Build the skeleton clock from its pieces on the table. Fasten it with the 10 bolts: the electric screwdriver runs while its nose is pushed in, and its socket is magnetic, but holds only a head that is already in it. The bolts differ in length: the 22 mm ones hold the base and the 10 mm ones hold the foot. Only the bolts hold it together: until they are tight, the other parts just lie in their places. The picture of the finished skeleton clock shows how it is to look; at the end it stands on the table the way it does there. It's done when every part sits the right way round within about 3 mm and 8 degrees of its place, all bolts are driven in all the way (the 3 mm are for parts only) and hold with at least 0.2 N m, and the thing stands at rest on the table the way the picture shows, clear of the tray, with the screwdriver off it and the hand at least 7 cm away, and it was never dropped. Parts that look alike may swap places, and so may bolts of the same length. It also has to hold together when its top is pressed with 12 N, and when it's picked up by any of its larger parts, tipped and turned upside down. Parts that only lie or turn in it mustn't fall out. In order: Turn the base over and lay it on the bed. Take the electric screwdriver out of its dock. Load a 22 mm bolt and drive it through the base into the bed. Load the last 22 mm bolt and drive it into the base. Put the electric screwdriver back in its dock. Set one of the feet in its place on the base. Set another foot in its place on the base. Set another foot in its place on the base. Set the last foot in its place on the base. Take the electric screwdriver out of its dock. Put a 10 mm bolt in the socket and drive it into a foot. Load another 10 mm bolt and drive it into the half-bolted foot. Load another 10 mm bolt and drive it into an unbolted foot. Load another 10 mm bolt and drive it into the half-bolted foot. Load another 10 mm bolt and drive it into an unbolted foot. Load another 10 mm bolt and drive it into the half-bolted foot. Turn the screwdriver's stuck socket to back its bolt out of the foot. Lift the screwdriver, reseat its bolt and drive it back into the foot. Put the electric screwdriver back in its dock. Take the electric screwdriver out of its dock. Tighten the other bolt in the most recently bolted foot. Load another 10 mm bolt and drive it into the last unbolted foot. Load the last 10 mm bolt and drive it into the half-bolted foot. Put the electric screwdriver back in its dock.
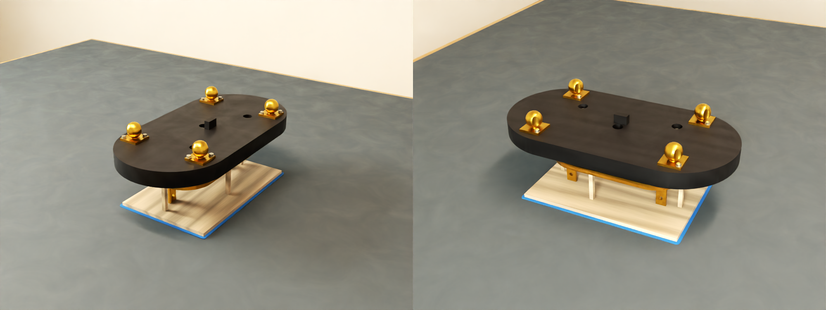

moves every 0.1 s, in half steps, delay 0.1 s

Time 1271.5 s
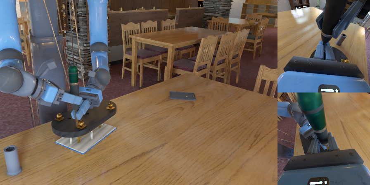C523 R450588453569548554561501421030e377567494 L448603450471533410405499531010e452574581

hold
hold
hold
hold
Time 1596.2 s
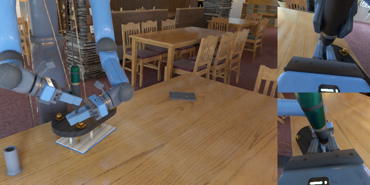C523 R451588453577548541545504411030e374570502 L442606448418529450447496585014e465563548

R490498502497500490500 L498500498497494496500
R496498503495500497500 L500500498498494500500
R503498504494500503500 L502498498497496505500
R505498503497500507500 L504498497499496504500
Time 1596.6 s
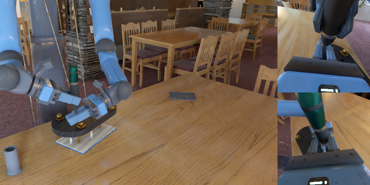C523 R451588453579547540545502411030e373570502 L442606448421530447444498583014e464565551

R504498499499498506500 L502498498501494504500
R500498498500498502500 L502498498502494500500
R495498497501500496500 L500498498502494498500
R492500499499500492500 L500498498499494496500
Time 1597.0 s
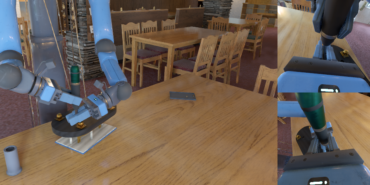C523 R451588453578548541545504411030e374570501 L442606448422529445441496581014e463565552

R490500502497500490500 L500498498497494496500
R496502503495500497500 L502496500498494498500
R503502504494500503500 L502496500497494505500
R507500503497500507500 L502494500499494506500
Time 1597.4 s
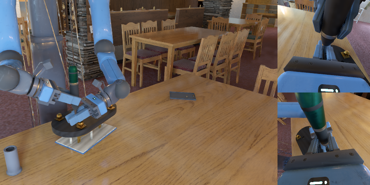C523 R450588453578547541545502411030e373570502 L442606447425530441438498578014e462567555

R508500501499500506500 L502496500501496504500
R502500500500500502500 L500496498502496500500
R496498499501500494500 L500498498501494496500
R492498501498500490500 L498498498499494494500
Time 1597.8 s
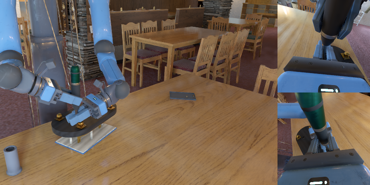C523 R451588453577548541545504411030e374570501 L443606447427529438435496576014e462567556

R492498503497500490500 L500498500497494496500
R497500505495500497500 L500496500498496500500
R501500506494500503500 L502496500499496504500
R505500505497500507500 L502496500499494504500
